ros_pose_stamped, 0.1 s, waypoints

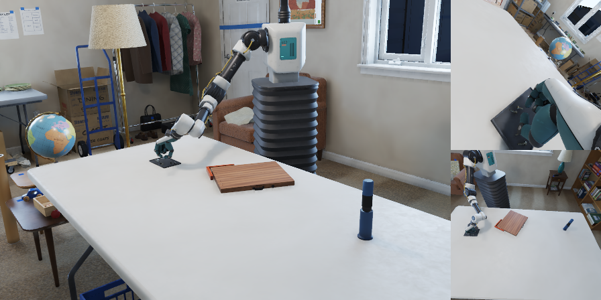R 259 -668 31, -6 -8 -99, -58 -81 10, 3, tips 18 34 106, 18 60 108, 6 44 74, -10 40 66, -21 39 59. Base. Camera 2347 -584 692, -95 10 -29, 12 99 -4
pose: {position: {x: 0.2587, y: -0.6679, z: 0.0314}, orientation: {x: 0.951, y: -0.305, z: -0.015, w: 0.048}}
gripper: {position: 0.0033}
thumb: {thumb_x: 0.0177, thumb_y: 0.0337, thumb_z: 0.1065}
index: {index_x: 0.0182, index_y: 0.0601, index_z: 0.1077}
middle: {middle_x: 0.0062, middle_y: 0.0440, middle_z: 0.0742}
ring: {ring_x: -0.0102, ring_y: 0.0405, ring_z: 0.0657}
little: {little_x: -0.0211, little_y: 0.0393, little_z: 0.0594}
base: {forward: 0.0000, left: 0.0000, turn_left: 0.000}

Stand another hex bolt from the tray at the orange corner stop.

pose: {position: {x: 0.2631, y: -0.6735, z: 0.0214}, orientation: {x: 0.962, y: -0.267, z: -0.014, w: 0.051}}
gripper: {position: 0.0030}
thumb: {thumb_x: 0.0176, thumb_y: 0.0339, thumb_z: 0.1065}
index: {index_x: 0.0177, index_y: 0.0606, index_z: 0.1077}
middle: {middle_x: 0.0059, middle_y: 0.0433, middle_z: 0.0734}
ring: {ring_x: -0.0103, ring_y: 0.0404, ring_z: 0.0649}
little: {little_x: -0.0209, little_y: 0.0393, little_z: 0.0586}
base: {forward: -0.0002, left: -0.0001, turn_left: 0.000}
